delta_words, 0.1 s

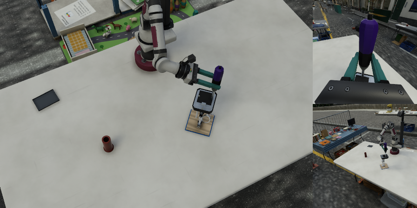R 238 1189 788, 93 34 -14, -15 0 -99, 34. Camera 1519, -1 87 50, 100 1 0

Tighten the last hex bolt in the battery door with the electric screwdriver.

R right 1 down 2 near 1 tipaway 0 close 33
